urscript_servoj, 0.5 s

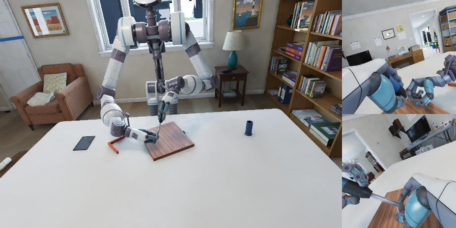R joints 30 27 -38 81 103 -52 -5, 587 20 67, -45 79 -41, 88 48 -3, 0, tips 24 50 133, 28 65 136, 9 54 84. L joints 7 28 -27 129 2 -54 45, 544 60 181, 36 -34 -87, -92 3 -39, 21, tips 22 -36 153, 33 -79 154, 9 -76 154. Torso joints 562. Base. Camera 1546 199 760, -87 -7 -49, -4 100 -9
servoj([0.5202, 0.4680, -0.6651, 1.4084, 1.7977, -0.9068, -0.0921]) # right
rq_move(255) # right
set_thumb([0.024, 0.050, 0.133]) # right
set_index([0.028, 0.065, 0.136]) # right
set_middle([0.009, 0.054, 0.084]) # right
servoj([0.1241, 0.4844, -0.4686, 2.2553, 0.0296, -0.9485, 0.7848]) # left
rq_move(210) # left
set_thumb([0.022, -0.036, 0.153]) # left
set_index([0.033, -0.079, 0.154]) # left
set_middle([0.009, -0.076, 0.154]) # left
set_torso([0.562])
set_base([0.000, 0.000, 0.0000])

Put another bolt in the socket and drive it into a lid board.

servoj([0.5179, 0.4737, -0.6673, 1.4307, 1.7901, -0.9012, -0.0726]) # right
set_thumb([0.026, 0.056, 0.130]) # right
set_index([0.028, 0.061, 0.134]) # right
set_middle([0.009, 0.054, 0.083]) # right
servoj([0.1242, 0.4842, -0.4690, 2.2541, 0.0299, -0.9481, 0.7848]) # left
rq_move(243) # left
set_thumb([0.026, -0.067, 0.142]) # left
set_index([0.030, -0.058, 0.146]) # left
set_middle([0.009, -0.067, 0.150]) # left
set_base([0.000, 0.000, -0.0001])
